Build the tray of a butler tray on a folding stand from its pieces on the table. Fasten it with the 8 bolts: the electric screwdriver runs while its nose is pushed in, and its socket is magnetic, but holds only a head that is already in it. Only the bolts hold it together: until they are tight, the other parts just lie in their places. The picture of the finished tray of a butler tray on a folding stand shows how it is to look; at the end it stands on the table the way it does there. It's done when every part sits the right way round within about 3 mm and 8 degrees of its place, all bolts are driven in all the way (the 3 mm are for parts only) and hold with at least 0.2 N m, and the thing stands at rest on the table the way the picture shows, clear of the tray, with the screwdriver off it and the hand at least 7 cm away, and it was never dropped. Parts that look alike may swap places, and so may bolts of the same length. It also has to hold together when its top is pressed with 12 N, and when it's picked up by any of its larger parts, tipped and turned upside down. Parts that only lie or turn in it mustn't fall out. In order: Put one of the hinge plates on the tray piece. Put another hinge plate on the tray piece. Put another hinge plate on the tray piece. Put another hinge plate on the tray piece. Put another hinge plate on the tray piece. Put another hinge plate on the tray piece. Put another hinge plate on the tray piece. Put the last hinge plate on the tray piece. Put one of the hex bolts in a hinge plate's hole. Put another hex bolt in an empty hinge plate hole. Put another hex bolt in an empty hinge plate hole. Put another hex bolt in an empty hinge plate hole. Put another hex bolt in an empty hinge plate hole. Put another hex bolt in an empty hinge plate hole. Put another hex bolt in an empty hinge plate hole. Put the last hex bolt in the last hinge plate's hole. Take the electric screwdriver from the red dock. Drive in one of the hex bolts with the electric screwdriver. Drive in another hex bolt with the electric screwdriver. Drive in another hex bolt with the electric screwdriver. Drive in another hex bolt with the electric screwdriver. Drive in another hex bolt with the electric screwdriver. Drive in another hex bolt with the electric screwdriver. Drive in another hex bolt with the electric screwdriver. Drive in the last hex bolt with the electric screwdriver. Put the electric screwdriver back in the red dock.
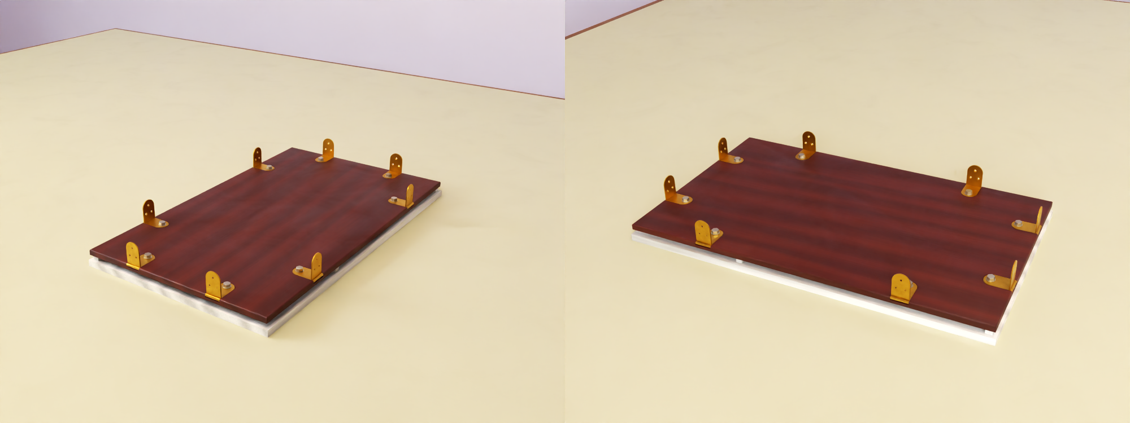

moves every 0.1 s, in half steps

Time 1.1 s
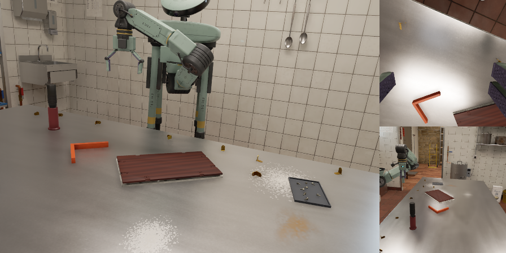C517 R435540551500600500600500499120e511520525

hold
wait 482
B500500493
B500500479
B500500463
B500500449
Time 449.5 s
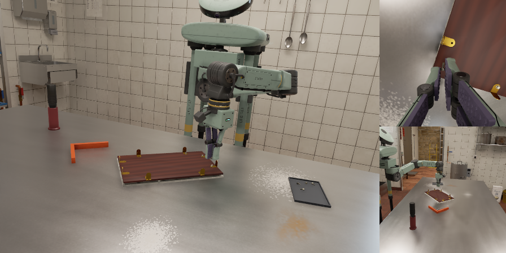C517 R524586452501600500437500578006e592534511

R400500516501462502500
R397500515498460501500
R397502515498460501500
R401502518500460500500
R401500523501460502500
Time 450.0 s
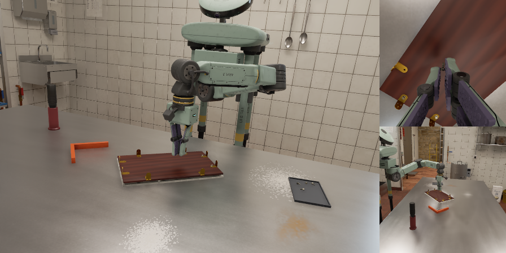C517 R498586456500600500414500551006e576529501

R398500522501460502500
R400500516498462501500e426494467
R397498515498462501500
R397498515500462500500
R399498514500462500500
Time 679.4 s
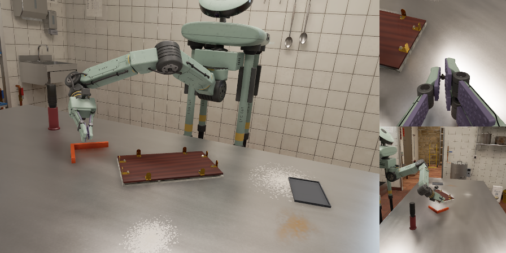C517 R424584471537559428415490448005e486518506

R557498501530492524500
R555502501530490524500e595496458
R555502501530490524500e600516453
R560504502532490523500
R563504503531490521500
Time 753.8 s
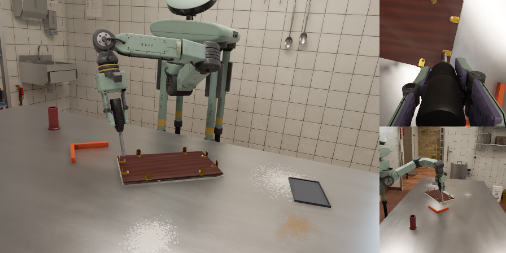C517 R449569466523595481414510449033e519517511

R502508499
R502506499
R501504497
R501502497
R499502498
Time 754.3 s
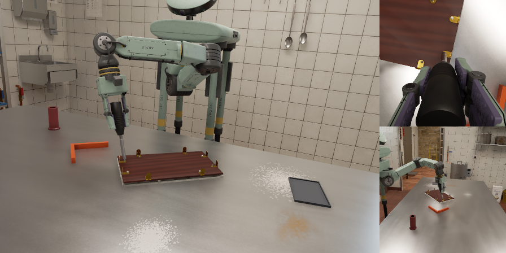C517 R449571466523595481414510449033e519518511

hold
R501500497
hold
R505498496503500503500
R509498491504500505500
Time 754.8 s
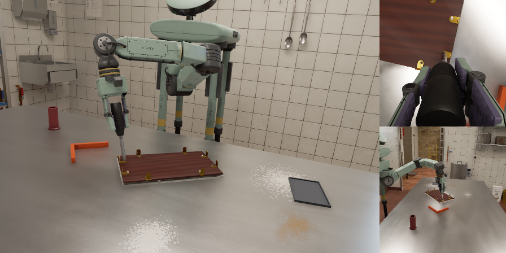C517 R450571465522596482414510449033e520518511

R511498491505500506500
R510498489504500505500
R512498488506504504500
R512496488507508506500
R515496489511514510500
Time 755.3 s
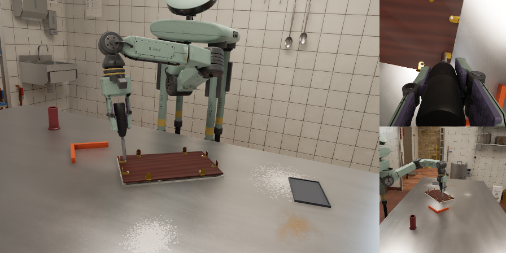C517 R452570462516598488412508452033e523521511

R518496486515522513500
R518496486515528515500
R516498486515532513500
R515498489512532512500
R513498490510534513500
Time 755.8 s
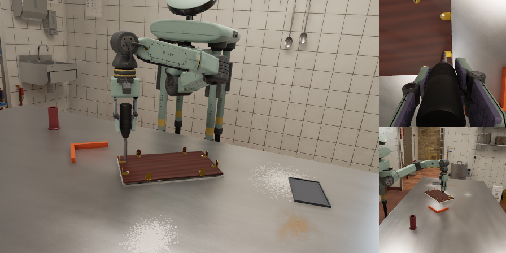C517 R457570459502600500403501476033e528527510

R511500491508536512500
R509502491507536510500
R508500494504536509500e504508500
R506500495503536507500e506496504
R506502495501536508500
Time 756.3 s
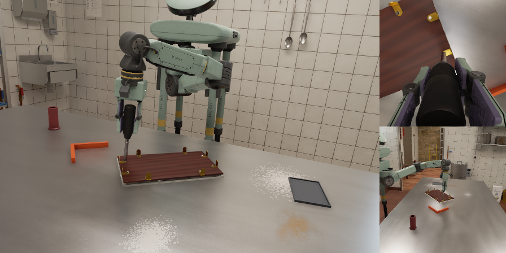C517 R459570457493600506401493509033e530531510

R506502493501536508500
R506502493501536508500
R505502496500536509500
R505502496498538510500
R505502496498536510500e504494505
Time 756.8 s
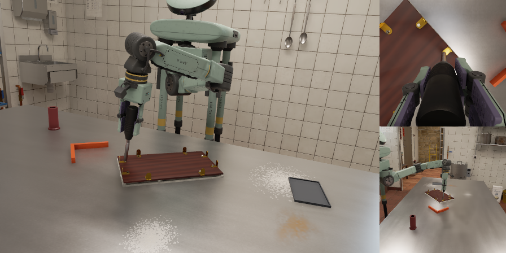C517 R461571456488599510410485542033e531534510

R503502497500536509500
R503502497497536508500e503498503
R503500497497534508500
R504498498496530506500
R500496504494524501500
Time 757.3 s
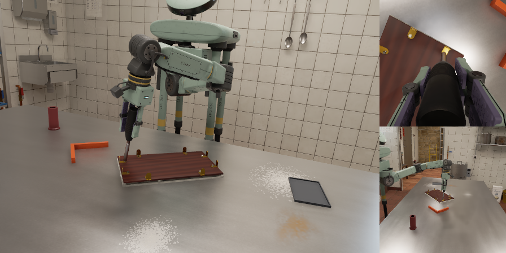C517 R462571455484598513429480568033e532534510

R493496510490516493500
R487494515488508488500
R482494519486502482500
R482494519486500482500
R483496516488500483500
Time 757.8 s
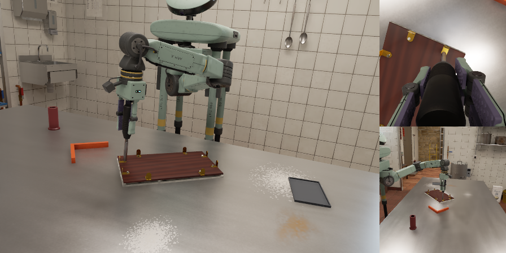C517 R458570458495600501433496575033e531529511

R489496509492500488500
R493498503
hold
hold
hold
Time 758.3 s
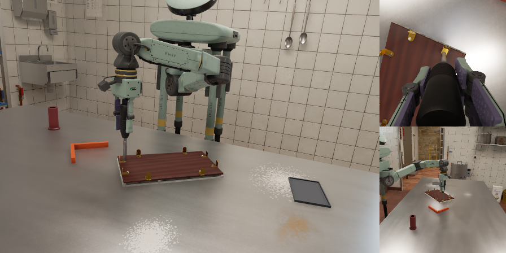C517 R456570459501600498433502575033e529527511

hold
hold
hold
hold
hold
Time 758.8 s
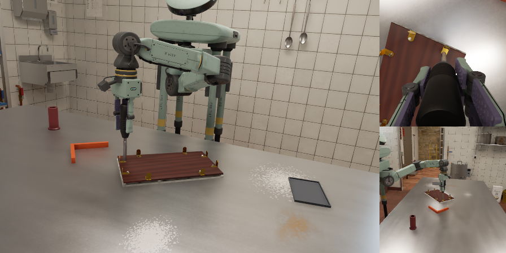C517 R456570459501600498433502575033e529527511

hold
hold
hold
hold
hold
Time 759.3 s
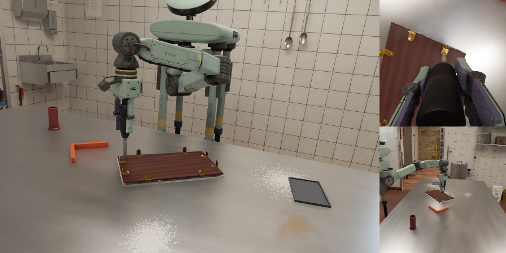C517 R456570459501600498433502575033e529527511

hold
R500500500
R502502499
hold
R500504500
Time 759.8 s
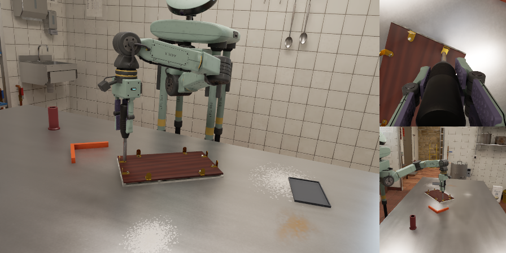C517 R456570459500600498433502575033e529527511

R500506500
R500508500
R501508502
R501510502
R500510500
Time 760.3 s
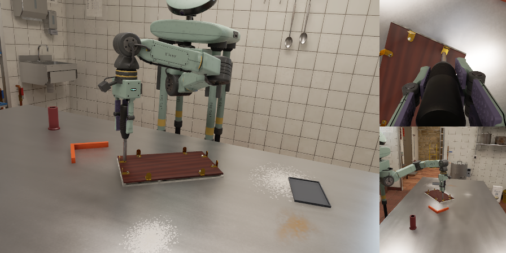C517 R456571460500600497433502575033e530528511

R499512498
R500512500
hold
R501512502
hold
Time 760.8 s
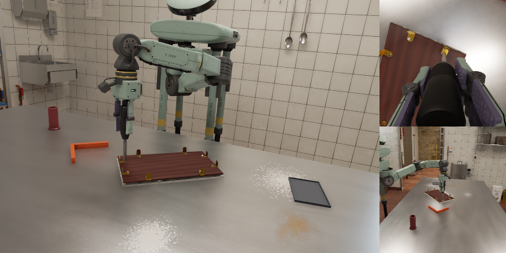C517 R456571460500600497433502574033e530528511

hold
hold
hold
hold
hold
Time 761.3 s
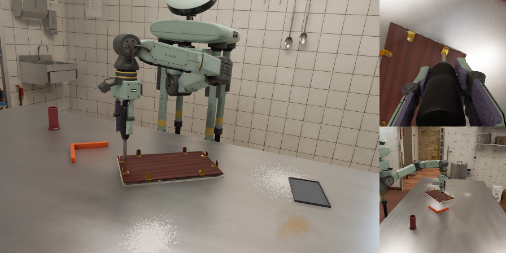C517 R456572460500600497433502574033e530528511

hold
hold
hold
hold
hold
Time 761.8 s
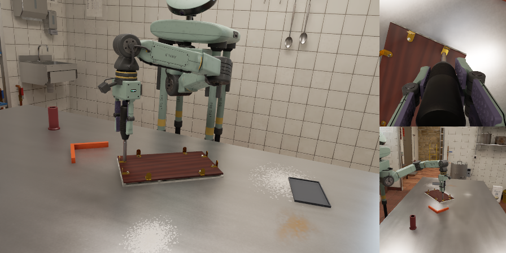C517 R456572460500600497433502574033e530528511

hold
hold
hold
hold
hold
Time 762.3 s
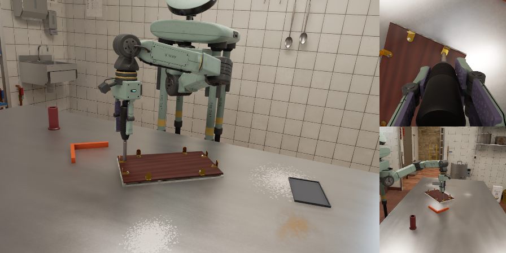C517 R456572460500600497433502574033e530528511

hold
hold
hold
hold
hold
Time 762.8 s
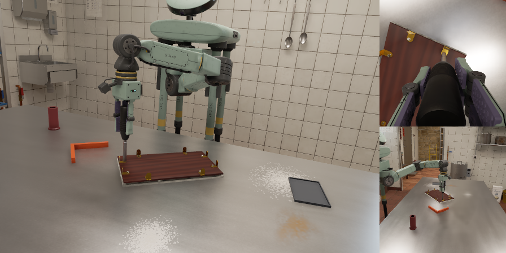C517 R456572460500600497433502574033e530528511

hold
hold
hold
hold
hold
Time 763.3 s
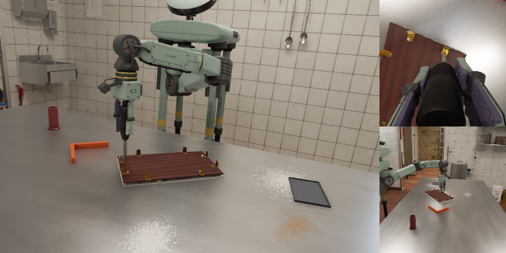C517 R456572460500600497433502574033e530528511

hold
hold
hold
hold
hold
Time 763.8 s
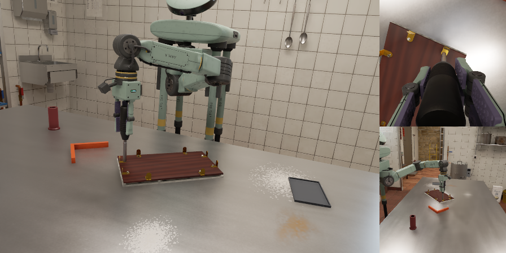C517 R456572460500600497433502574033e530528511

R500504500
R500496500
R496494502500500496500
R490496507497500493500
R484498509492500486500
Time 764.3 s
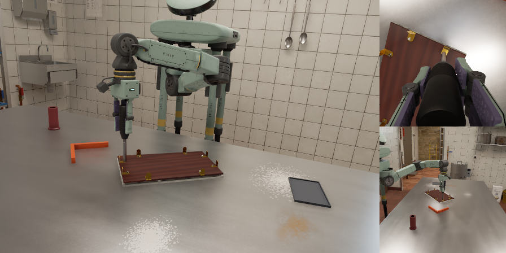C517 R455571460503600496433505574033e528527511

R478498514489502481500
R474500516485502476500
R475500518485500476500
R477502517486498478500
R475504518485500476500
